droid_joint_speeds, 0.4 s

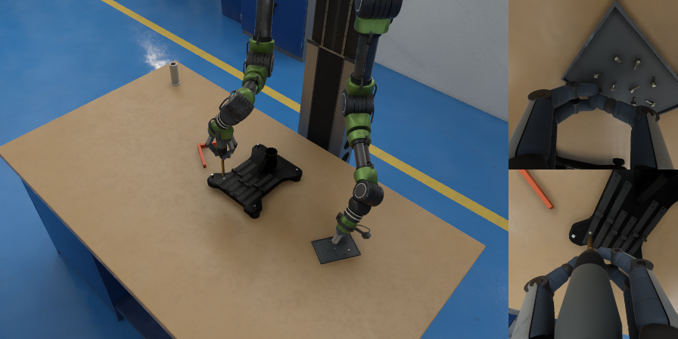R joints -31 9 95 -39 -100 -100, 486 -49 184, -2 2 -100, -53 85 3, 17, tips 0 -23 144, 12 14 146, -12 8 145. L joints 45 -3 80 34 -59 129, 372 423 8, -9 -18 -98, 99 5 -10, 0, tips 0 3 127, 12 -3 129, -12 -2 129. Torso joints 748. Base. Camera 1298 857 1330, -52 -48 -71, -69 72 2

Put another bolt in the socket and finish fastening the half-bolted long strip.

[0.00, 0.00, 0.00, 0.00, 0.00, 0.00, 0.98, 0.000, 0.000, 0.000, 0.000, 0.000, 0.000, 0.000, 0.000, 0.000, 0.01, -0.03, 0.12, -0.03, -0.08, 0.05, 1.00, 0.000, 0.004, 0.003, 0.000, -0.006, 0.004, 0.000, -0.005, 0.004, 0.000, 0.000, 0.000, 0.000]
